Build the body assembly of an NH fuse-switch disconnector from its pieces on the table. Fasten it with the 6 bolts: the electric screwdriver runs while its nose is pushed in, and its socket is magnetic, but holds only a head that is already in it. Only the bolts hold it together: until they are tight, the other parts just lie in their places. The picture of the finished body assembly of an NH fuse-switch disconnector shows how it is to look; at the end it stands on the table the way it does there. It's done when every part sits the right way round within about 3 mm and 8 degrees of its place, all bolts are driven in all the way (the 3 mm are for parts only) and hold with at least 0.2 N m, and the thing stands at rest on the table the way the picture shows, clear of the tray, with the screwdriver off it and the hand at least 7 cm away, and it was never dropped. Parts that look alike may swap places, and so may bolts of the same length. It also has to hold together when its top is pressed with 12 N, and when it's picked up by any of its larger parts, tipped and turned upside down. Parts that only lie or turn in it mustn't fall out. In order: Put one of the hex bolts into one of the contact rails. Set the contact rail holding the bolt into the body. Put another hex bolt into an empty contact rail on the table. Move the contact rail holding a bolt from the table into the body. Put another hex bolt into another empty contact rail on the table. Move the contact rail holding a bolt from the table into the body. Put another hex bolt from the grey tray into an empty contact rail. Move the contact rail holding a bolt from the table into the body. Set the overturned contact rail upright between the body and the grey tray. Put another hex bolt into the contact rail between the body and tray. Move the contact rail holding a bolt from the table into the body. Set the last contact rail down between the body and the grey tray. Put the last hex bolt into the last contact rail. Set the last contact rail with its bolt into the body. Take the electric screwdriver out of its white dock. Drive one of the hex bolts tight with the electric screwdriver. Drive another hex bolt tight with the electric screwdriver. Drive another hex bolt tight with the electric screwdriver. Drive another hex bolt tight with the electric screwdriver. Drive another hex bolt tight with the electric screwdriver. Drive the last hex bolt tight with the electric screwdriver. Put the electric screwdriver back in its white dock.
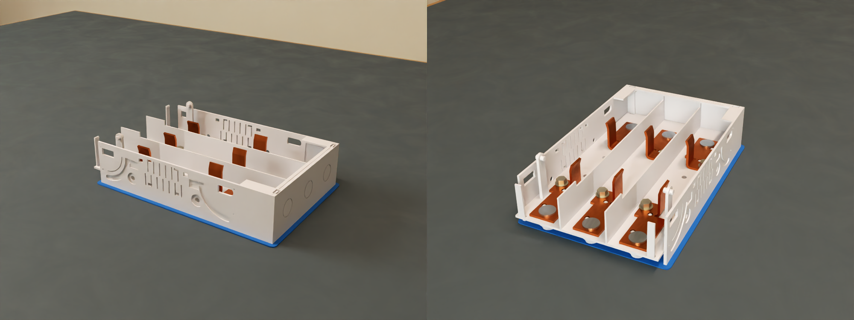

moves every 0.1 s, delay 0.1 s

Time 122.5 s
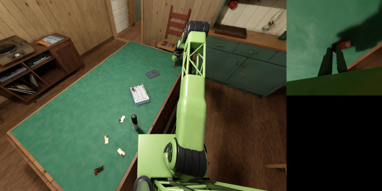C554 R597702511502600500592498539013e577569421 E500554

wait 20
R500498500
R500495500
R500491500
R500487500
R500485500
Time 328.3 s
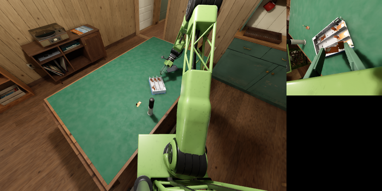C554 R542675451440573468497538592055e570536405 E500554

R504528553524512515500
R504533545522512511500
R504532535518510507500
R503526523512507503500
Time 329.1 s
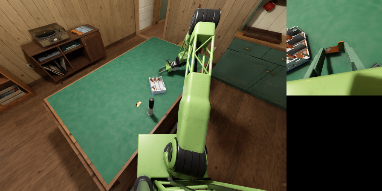C554 R543694476422562511513499599055e579554413 E500554

hold
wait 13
R500501500
R499503499
R498505500
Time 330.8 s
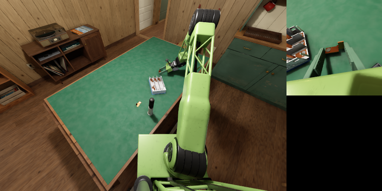C554 R543694476422562511513499599055e579554414 E500554

R498505501
R499505501
R500504500
R500503500
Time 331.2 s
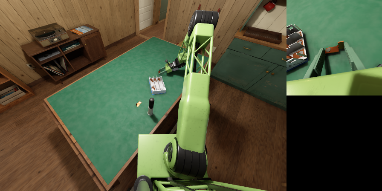C554 R543696477422562510512499599055e579556414 E500554

R500503500
R500505500
R500500500
hold
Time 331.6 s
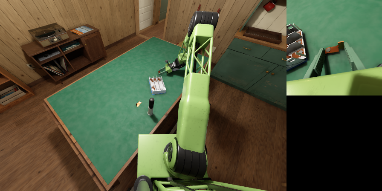C554 R543697477422562511513499599055e579556414 E500554

hold
hold
hold
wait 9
R500500500500500500514
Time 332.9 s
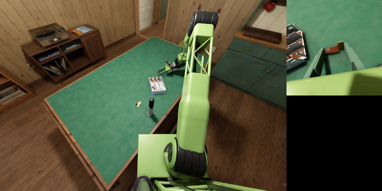C554 R543696477422562511513499599055e579556414 E500554

R499500500500500500510
hold
hold
hold
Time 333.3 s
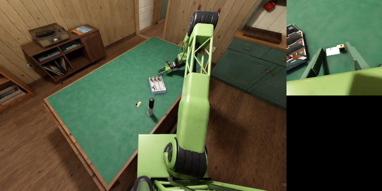C554 R542696477422562511513499599065e579556414 E500554

hold
R500500500
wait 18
R500499500
R502495500
R505488500
R509479500
R511474500499499499500
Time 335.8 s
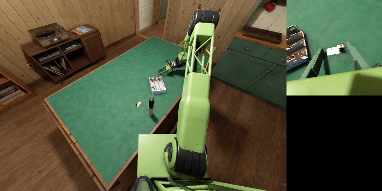C554 R544692477422562511513499599065e580552412 E500554

R509479499495496497500
R505487498492492495503
R505495497487489491503
R508500496484487486495
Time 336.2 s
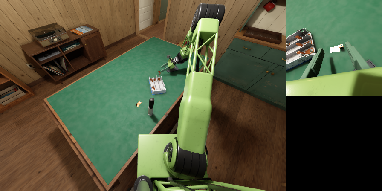C554 R548684476426567498505508600069e578548411 E500554

R510503497483485482500
R511503497483484480496
R512503498485484478500
R514503499487484476494
